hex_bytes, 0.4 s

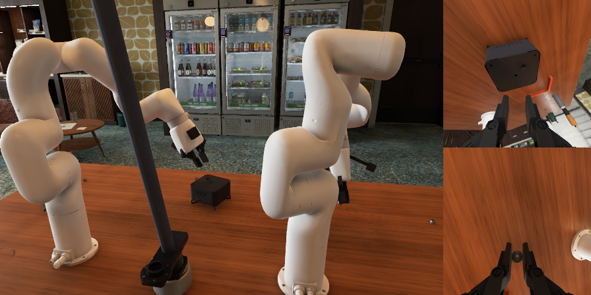R 385 470 858, 10 92 -37, -41 -30 -86, 17. L -89 402 1032, 46 88 -10, 61 -24 76, 26. Camera 582, -1 33 94, 100 2 0

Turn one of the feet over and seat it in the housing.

41385F6066124ED773EAF7717536CA637528916B3D
